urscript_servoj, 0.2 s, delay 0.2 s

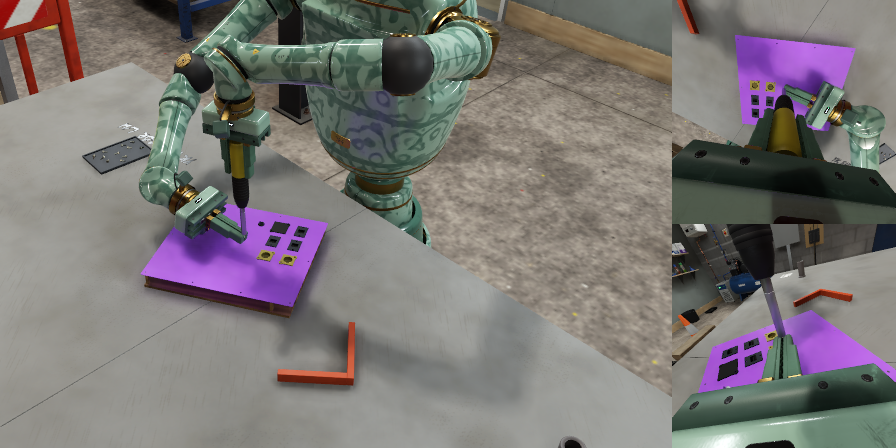R joints 65 14 -86 51 -46 73 -130, 493 57 80, -25 94 -21, 97 26 0, 2. L joints 117 19 -108 92 136 -94 120, 492 67 246, -1 1 -100, 39 -92 -1, 30. Torso joints 300. Base. Camera 1139 922 972, -57 -53 -63, -71 71 4
servoj([1.1305, 0.2445, -1.4970, 0.8885, -0.7956, 1.2695, -2.2746]) # right
rq_move(251) # right
servoj([2.0383, 0.3392, -1.8834, 1.6132, 2.3674, -1.6418, 2.0884]) # left
rq_move(186) # left
set_torso([0.300])
set_base([0.000, 0.000, 0.0000])

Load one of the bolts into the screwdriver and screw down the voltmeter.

servoj([1.1328, 0.2478, -1.4948, 0.8939, -0.7934, 1.2692, -2.2733]) # right
rq_move(255) # right
servoj([2.0410, 0.3429, -1.8794, 1.6149, 2.3686, -1.6435, 2.0867]) # left
rq_move(209) # left
set_base([0.000, 0.000, 0.0001])
